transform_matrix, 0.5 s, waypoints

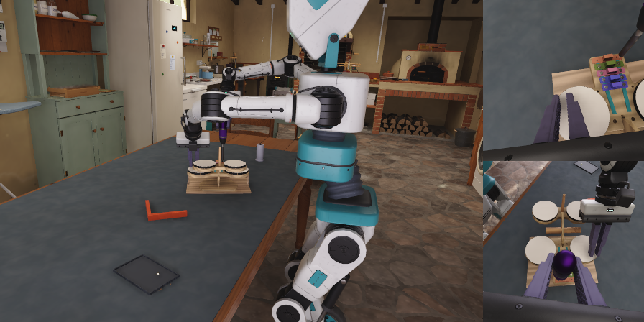R 497 -189 1006, -12 60 -79, 98 20 0, 35. L 585 -74 854, 19 -46 -86, -92 -38 0, 13. Base. Camera -5 1240 1311, 27 -92 -29, -96 -29 4
right matrix: -0.161 0.979 -0.121 0.497 0.775 0.202 0.599 -0.189 0.611 0.003 -0.792 1.006; gripper: 0.035
left matrix: 0.331 -0.924 0.194 0.585 -0.798 -0.384 -0.465 -0.074 0.504 -0.001 -0.864 0.854; gripper: 0.013
base: 0.000 0.000 0.000

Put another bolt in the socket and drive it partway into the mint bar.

right matrix: -0.161 0.979 -0.122 0.500 0.775 0.202 0.599 -0.194 0.612 0.002 -0.791 1.000; gripper: 0.025
left matrix: 0.332 -0.923 0.192 0.585 -0.800 -0.384 -0.460 -0.073 0.499 -0.001 -0.867 0.849
